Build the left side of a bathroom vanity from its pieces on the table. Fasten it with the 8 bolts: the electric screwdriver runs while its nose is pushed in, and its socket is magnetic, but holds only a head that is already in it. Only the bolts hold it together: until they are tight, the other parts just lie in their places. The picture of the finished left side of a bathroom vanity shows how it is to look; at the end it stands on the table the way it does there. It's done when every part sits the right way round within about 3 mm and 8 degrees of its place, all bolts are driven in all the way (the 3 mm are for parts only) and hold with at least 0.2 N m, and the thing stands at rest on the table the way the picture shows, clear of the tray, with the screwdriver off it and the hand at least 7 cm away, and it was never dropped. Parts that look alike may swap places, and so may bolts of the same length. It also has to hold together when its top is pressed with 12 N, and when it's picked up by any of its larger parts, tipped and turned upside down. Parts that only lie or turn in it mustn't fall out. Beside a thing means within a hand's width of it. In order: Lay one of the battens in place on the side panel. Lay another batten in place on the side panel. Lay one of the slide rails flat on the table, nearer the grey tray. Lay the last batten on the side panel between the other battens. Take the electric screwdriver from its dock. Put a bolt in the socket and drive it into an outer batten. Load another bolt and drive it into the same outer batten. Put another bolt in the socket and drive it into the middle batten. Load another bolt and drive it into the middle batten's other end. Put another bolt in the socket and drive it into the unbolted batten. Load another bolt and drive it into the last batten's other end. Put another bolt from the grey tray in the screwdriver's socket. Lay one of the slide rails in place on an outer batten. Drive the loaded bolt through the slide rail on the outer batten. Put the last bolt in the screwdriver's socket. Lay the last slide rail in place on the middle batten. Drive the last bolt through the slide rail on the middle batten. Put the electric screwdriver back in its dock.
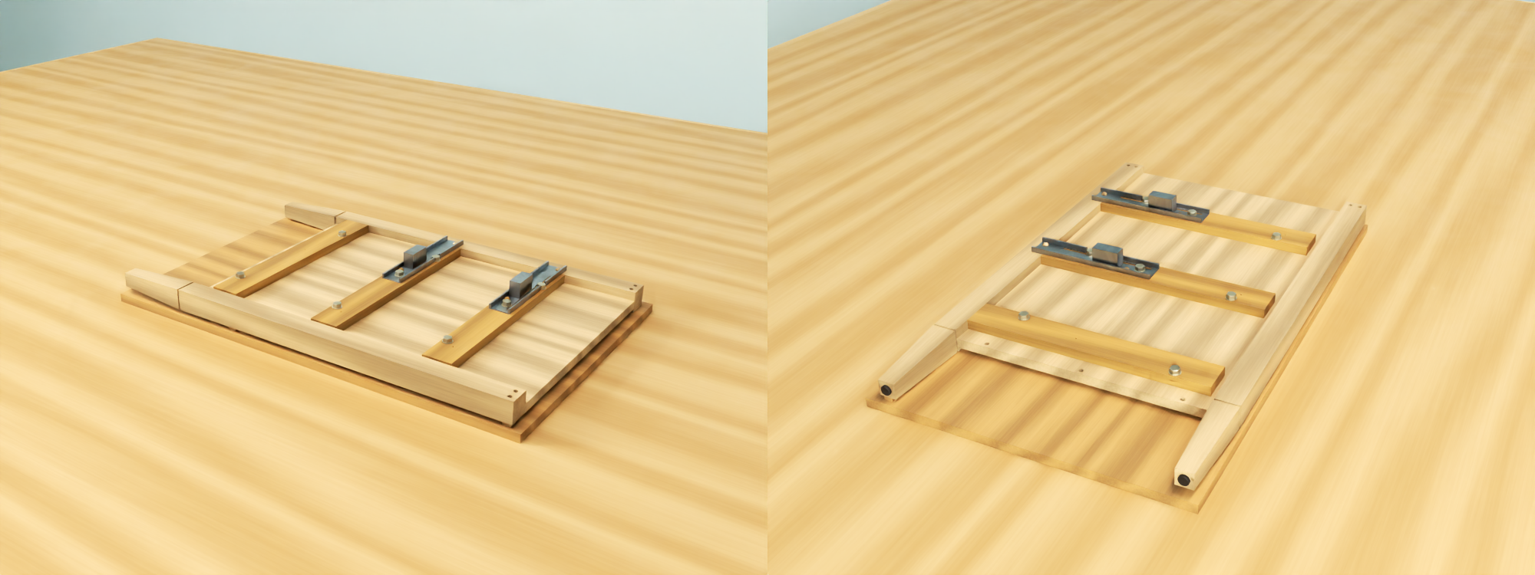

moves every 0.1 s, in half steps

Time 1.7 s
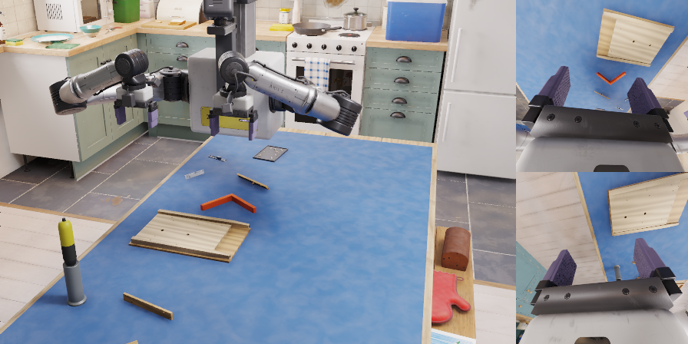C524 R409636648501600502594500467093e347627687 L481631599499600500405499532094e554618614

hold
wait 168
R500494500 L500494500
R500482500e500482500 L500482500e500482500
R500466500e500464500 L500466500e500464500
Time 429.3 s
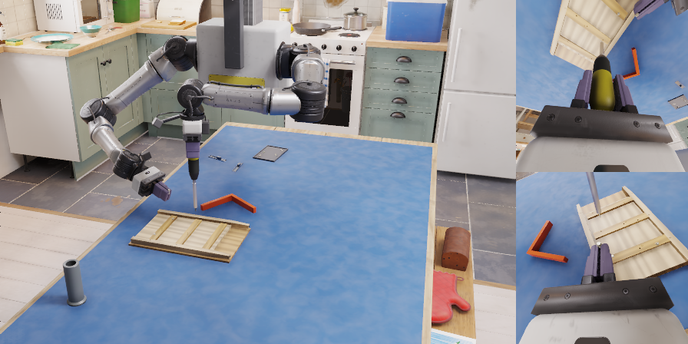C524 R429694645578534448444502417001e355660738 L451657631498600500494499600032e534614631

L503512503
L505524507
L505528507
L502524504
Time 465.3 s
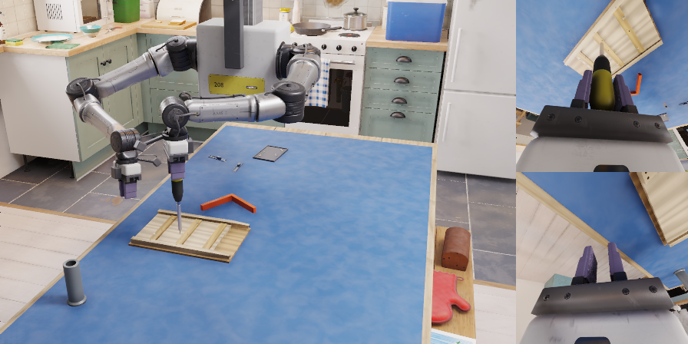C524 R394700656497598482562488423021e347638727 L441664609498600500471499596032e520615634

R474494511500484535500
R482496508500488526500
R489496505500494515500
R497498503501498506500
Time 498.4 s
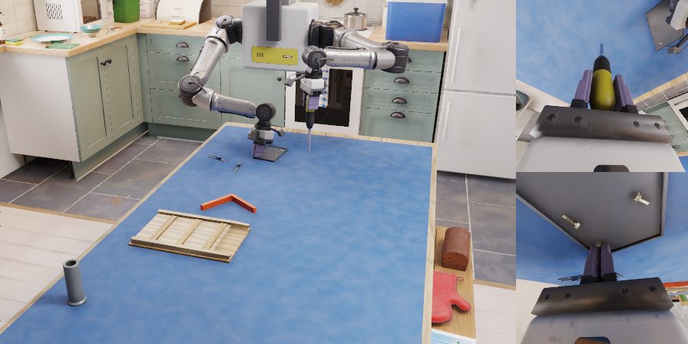C524 R501715775482597482569499427002e434657810 L548656741497600500471499596032e627613765

hold
R498498501
R498484501e496500502
R497472497498504494500
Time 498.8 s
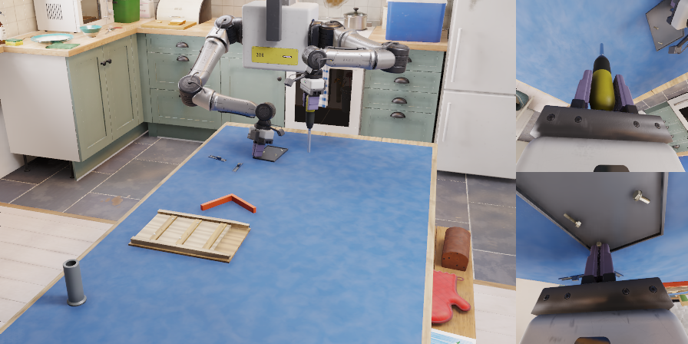C524 R501714775482597482569499427001e433657811 L548656741497600500471499596032e627613765

R493472488491516480500
R486480482487526469500
R485488480485532461500
R485494480487534455500
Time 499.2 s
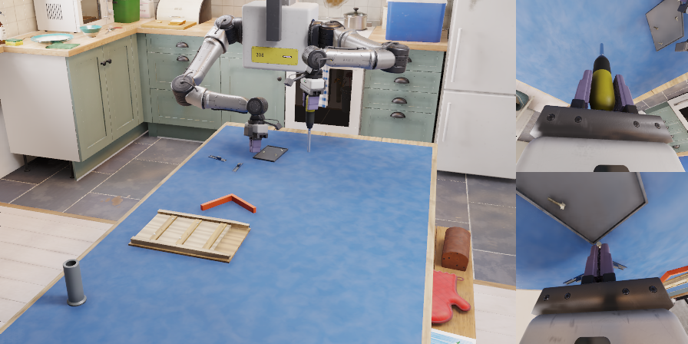C524 R498709772498597475553480417001e425659816 L547656741497600500471499596032e627613765

R484494478489534455500
R483492477491534454500 L494498501
R483492477493532453500 L482494503
R483494477496532454500 L464490507
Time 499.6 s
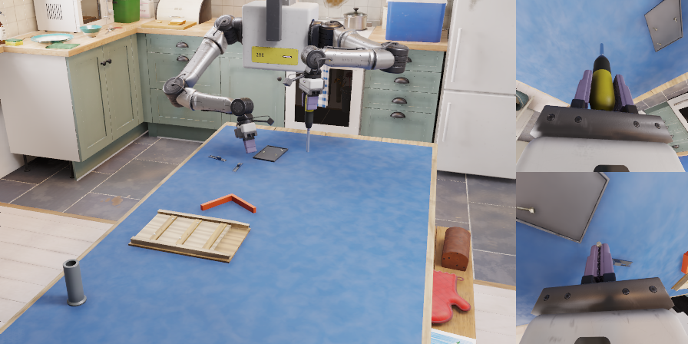C524 R495707767521592467524463410001e416663828 L547656741497600500471499596032e626613764

R484492478499532452500 L438488512
R484490478500530450500 L416486517
R482490479502528449500 L404482519
R482492479505526450500 L402480520
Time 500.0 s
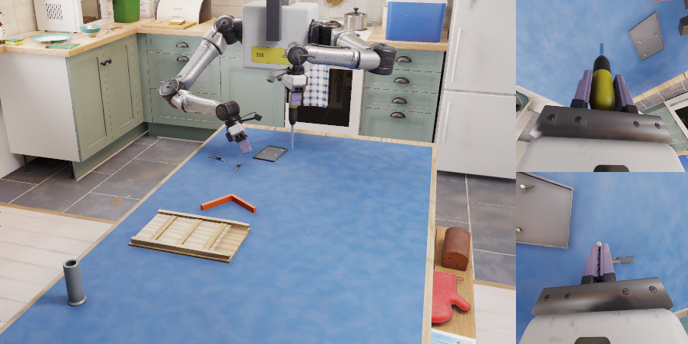C524 R491705762547578458483461409001e412668838 L529653745497600500471499596032e611613757

R482492479507526449500 L403482518e408486472
R482490479508524449500e493516534 L401482518
R481488480511522450500 L400480521
R482488479512518451500 L400478521
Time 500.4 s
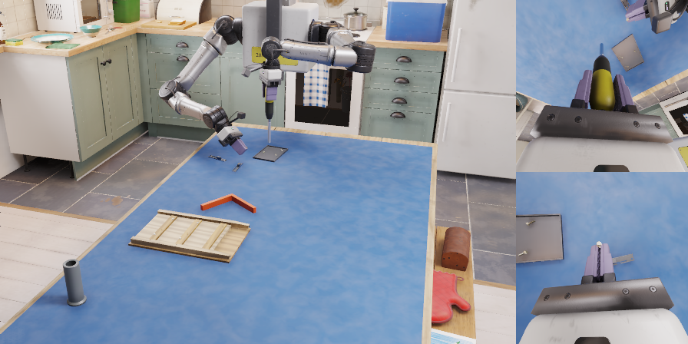C524 R487702757565559452455479413001e410671845 L507649749497600501471499596032e591609752

R486492482512514456500 L400482521
R487490486508512464500 L406484519
R492494491507508475500 L419490515
R496496495503504486500 L440500513
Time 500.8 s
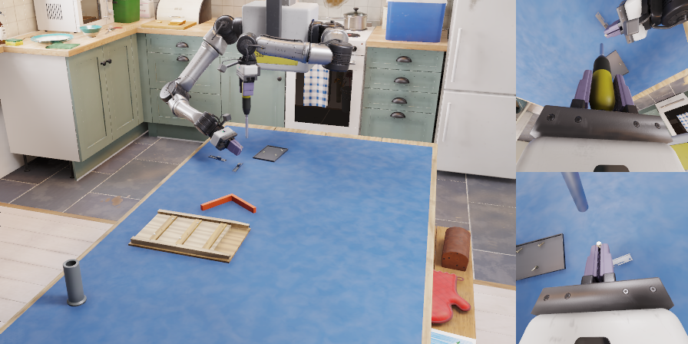C524 R484701754574544449445498417001e411674848 L489646753497600501471498596032e570608752

L467512505
R499500498501500497500 L489516500
L500510500
hold
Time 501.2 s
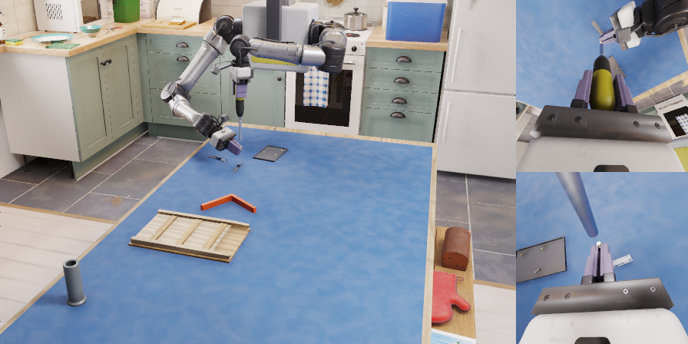C524 R483701754576541449444502417001e411674849 L483649754497600500471499596032e566609752

hold
hold
hold
hold
R500500500
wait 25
L501506497
L502516495
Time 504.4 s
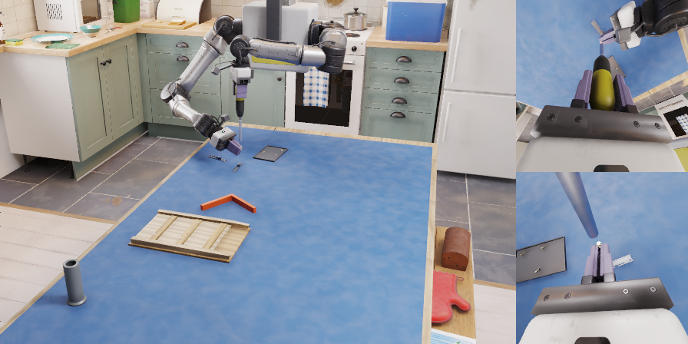C524 R483701754576541449444502417001e411674849 L483650754497600500471499596032e567610752

L503520497
L501516497
L501512497
R500498500 L500510500
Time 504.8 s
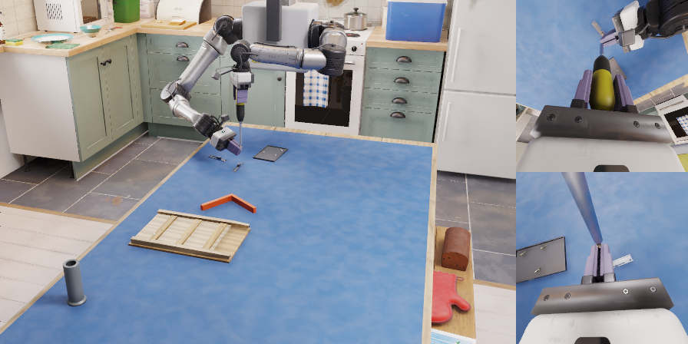C524 R483701754576541449444502417001e411674849 L483654753497600500471499596032e567612752

L500508500
L500504500
L499502498
hold
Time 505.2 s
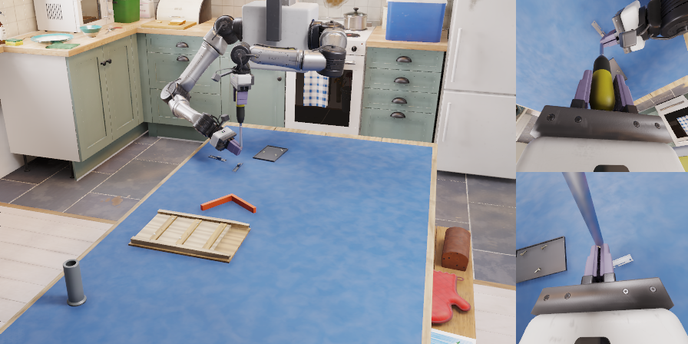C524 R483701754576541449444502417001e411674849 L483655753497600501471499596032e567613752

L501502497
L502500499
L503500501
L502500504
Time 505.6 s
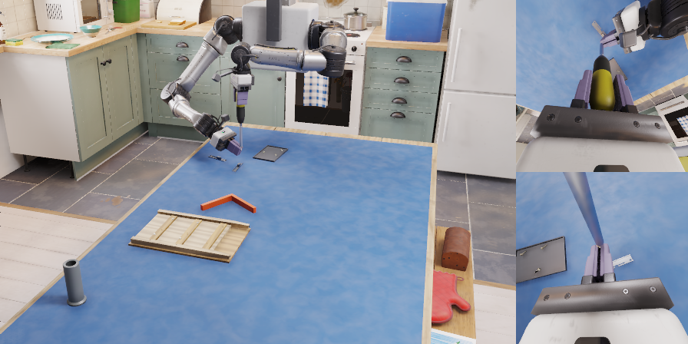C524 R483701754576541449444502417001e411674849 L483655753497600500471499596032e567613752

L499502503
L496502502
L495500498
L497500497
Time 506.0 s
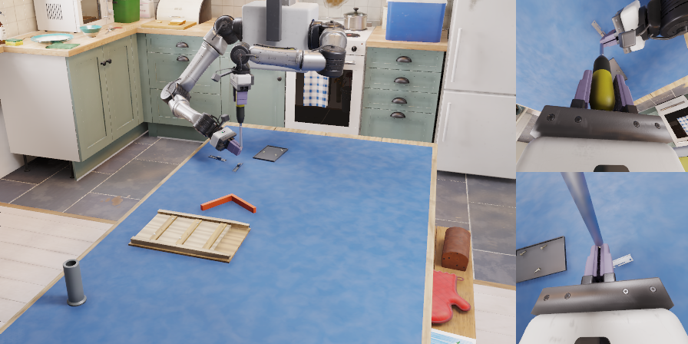C524 R483701754576541449444502417001e411674849 L483655754497600500471499596032e567613753

L498500496
L500500496
hold
hold
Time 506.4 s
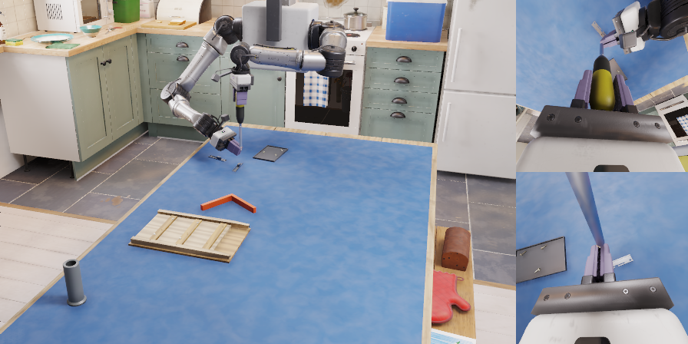C524 R483701754576541449444502417001e411674849 L483655753497600501471498596032e567613752

hold
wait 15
L501502502
L502502504
L502502504
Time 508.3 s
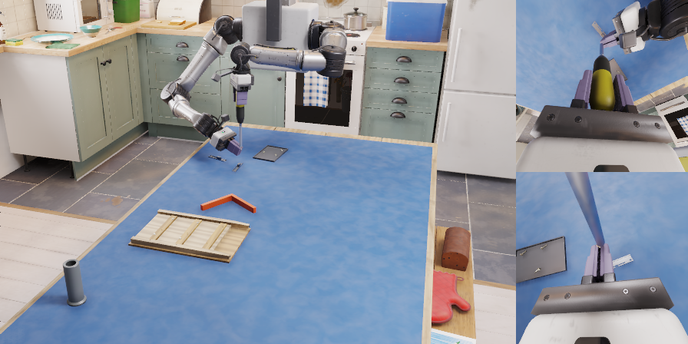C524 R483701754576541450444502417001e411674849 L483655753497600500471499596032e567613752

L502500504
hold
hold
L501502502
hold
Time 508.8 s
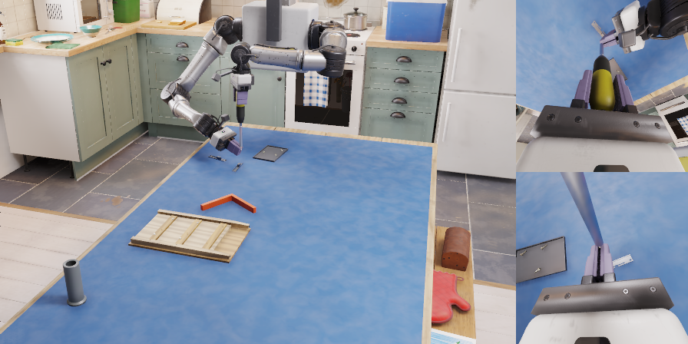C524 R483701754576541449444502417001e411674849 L483655754497600500471499596032e567613752

L501502502
hold
hold
L500500500
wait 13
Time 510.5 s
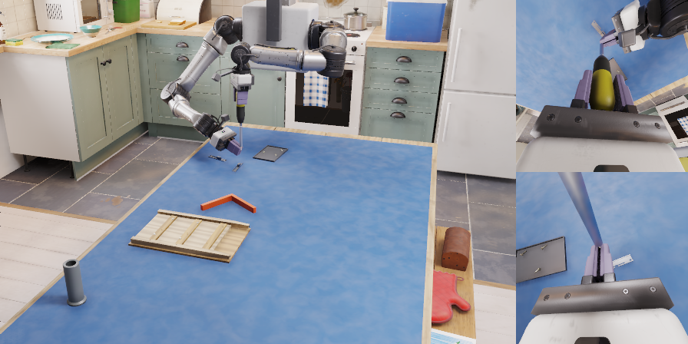C524 R483701754576541449444502417001e411674849 L483655754497600500471499596032e567613752

L499500498502494499500
L498500496502486499500
L498502496500478500500
L501502497500472500500
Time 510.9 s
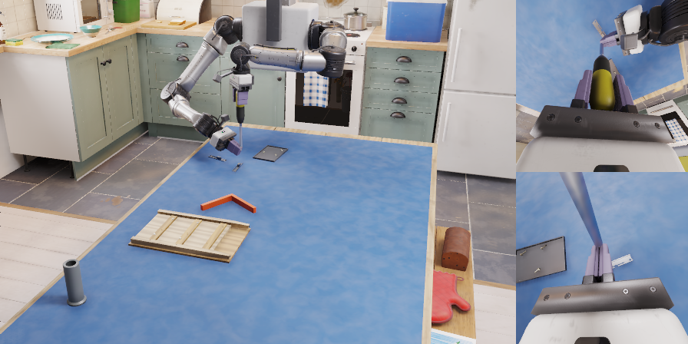C524 R483701754576541449444502417000e411674849 L483655753497600500460499591032e567613752

L501500497500470500500
L502498499500470500500e502494499
L500498500500468500500
L500498500500468500500
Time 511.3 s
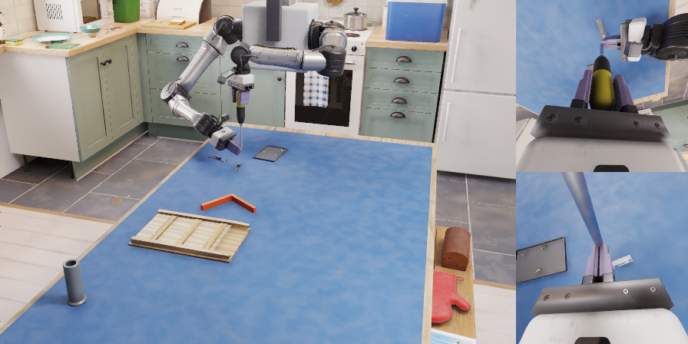C524 R483700754576541449444502417001e411674849 L483655753498600500439499579032e567613752

L500498500500470500500
L500498500501470502500
L499498498501480502500
L499498498500500500500
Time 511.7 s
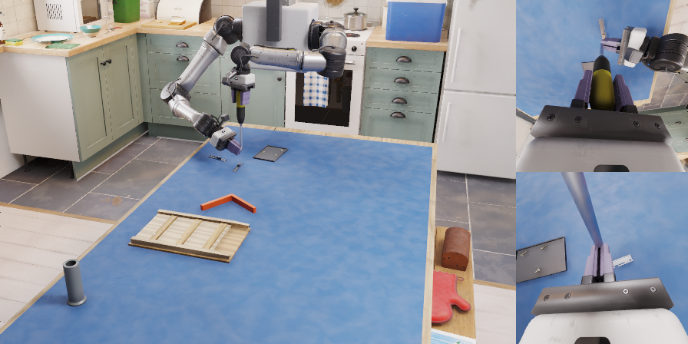C524 R483700754576541449444502417001e411674849 L483655752497600500427498568032e567614752

L500498500500510500500
L500498500500508500500
hold
hold
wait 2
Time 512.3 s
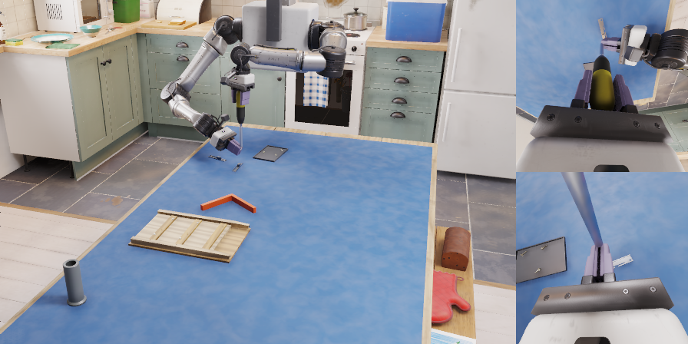C524 R483700754576541449444502417001e411674849 L483655753497600500430498571032e567614752

hold
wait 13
L500498500500508500500
L500496500500518500500
L500496500500522500500
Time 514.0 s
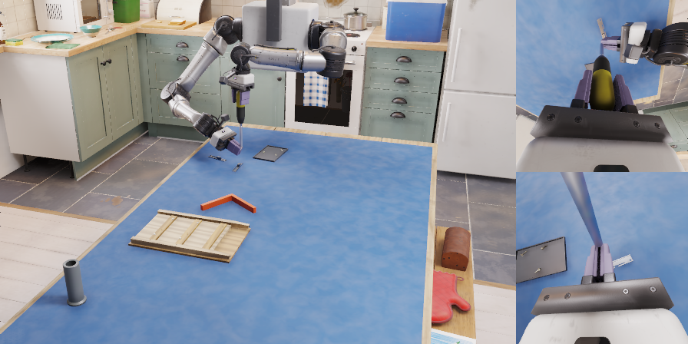C524 R483700754576541449444502417001e411674849 L483655753497600500436498577032e567614752

L500498500500522500500
L500498500500522500500
L500498500500522500500
L499498498500514500500
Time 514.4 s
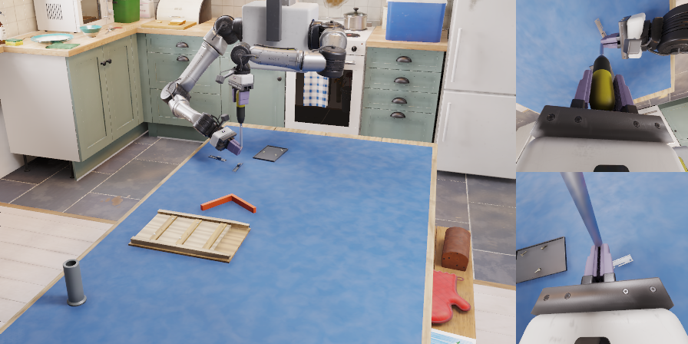C524 R483700754576541449444502417001e411674849 L483655753497600500450498586032e567614752

L499498498500506500500
L498498501
hold
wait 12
L500500500
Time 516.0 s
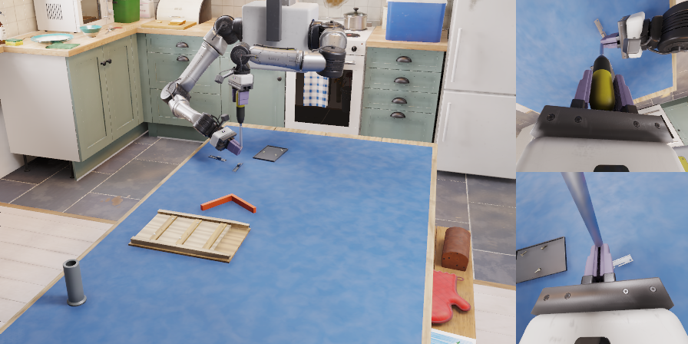C524 R483700754576541449444502417001e411674849 L483655753497600500451498587032e567614753

L500502500
L501502497
hold
hold
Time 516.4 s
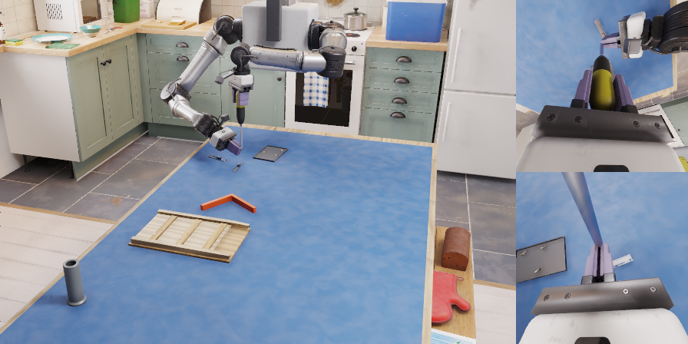C524 R483701754576541449444502417001e411674849 L483656753497600501451498587032e567614753

L503500501
L502500504
hold
L496498502
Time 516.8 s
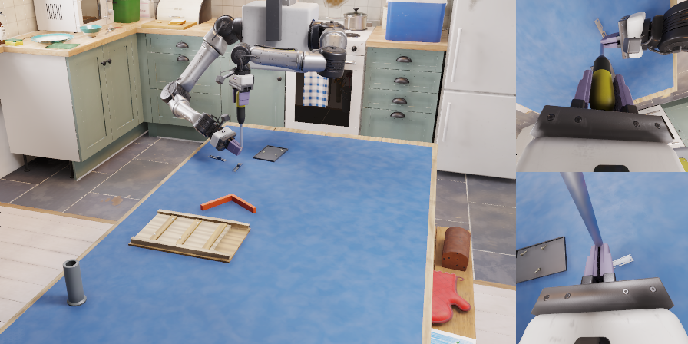C524 R483701754576541450444502417001e411674849 L483656753497600500451499587032e567614752

L496498500
L495500498
L498500496
L500500496
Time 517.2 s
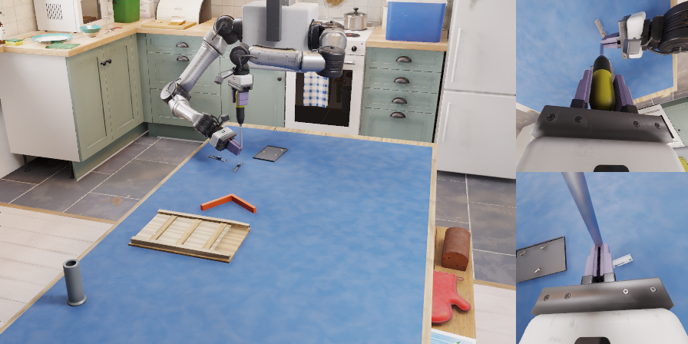C524 R483701754576541449444502417001e411674849 L483656753498600500451499587032e566614753

hold
hold
hold
L499500498
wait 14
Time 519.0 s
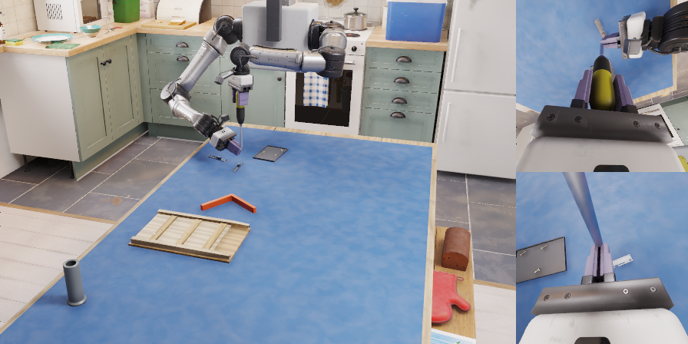C524 R483701754576541449444502417001e411674849 L483656753498600501451498587032e567614753

L500500500498496501500
L503500501498486501500e506494499
L503502501498478501500
L503502501498474501500
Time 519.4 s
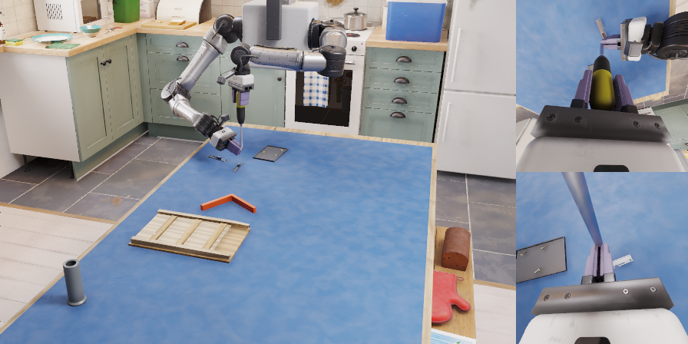C524 R483701754576541450444502417001e412674849 L483656753498600500441498581032e567613753

L502502499498470501500
L502500499500468500500
L501500497500468500500
L500500500500468500500
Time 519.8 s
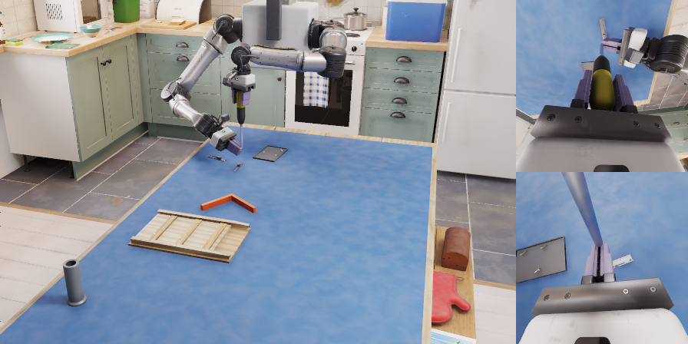C524 R483701754576541449444502417001e412674849 L483656752497600500423498564032e567614753

L500500500500468500500
L500502500500470500500
L500502500500480500500
L500500500500500500500
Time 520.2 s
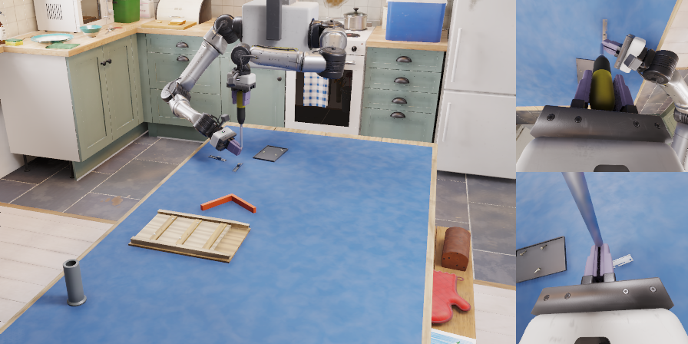C524 R483701754576541450444502417001e412674849 L483656752498600499413498549032e567614753

L500500500500510500500
hold
L500500500500502500500
hold
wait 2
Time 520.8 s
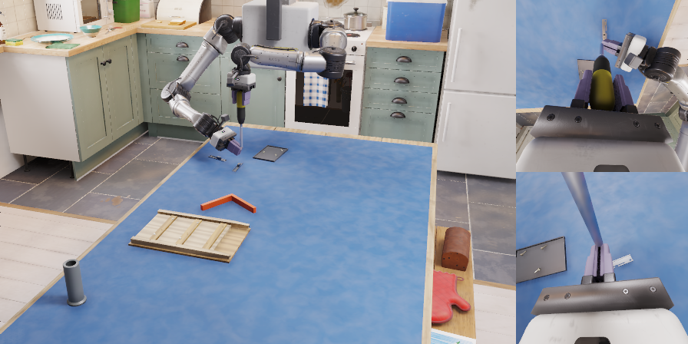C524 R483701754576541449444502417001e412674849 L483656752498600499415499553032e567614753

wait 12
L499502498
hold
L497502499
hold
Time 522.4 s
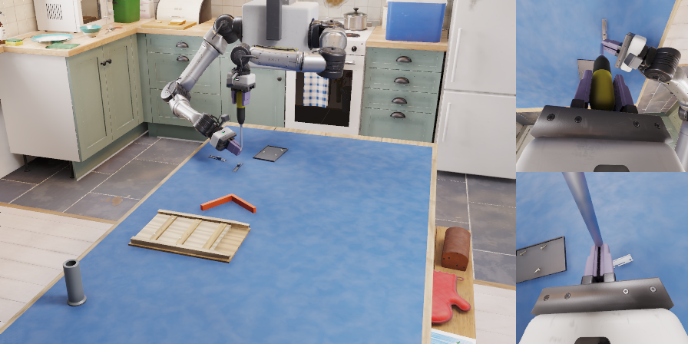C524 R483701754576541449444502417001e412674849 L483656752498600499415499553032e567614753

L496500502
hold
L497502503
hold
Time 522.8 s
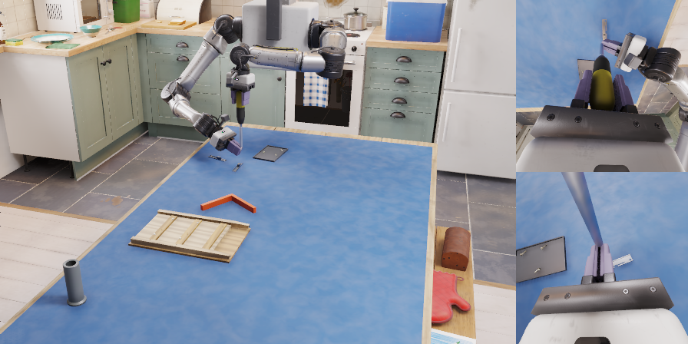C524 R483701754576541449444502417001e412674849 L483656752499600499415499553032e566614753

hold
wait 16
L500502500501496502500
L501500497501488502500
L505500496501478502500e508498499
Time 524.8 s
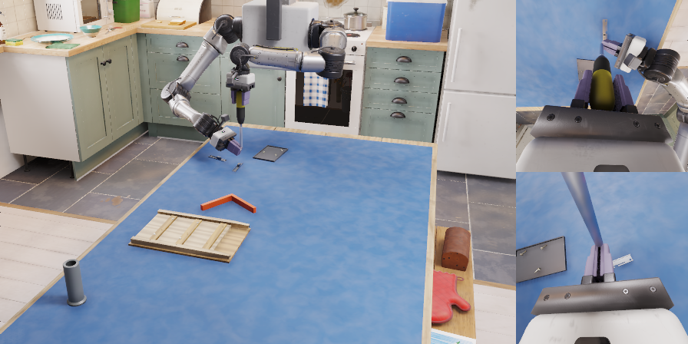C524 R483701754576541449444502417001e412674849 L483656752499600499413499550032e567614753

L504500498501472502500
L502500499500470500500
L500500500500470500500
L502502499500468500500
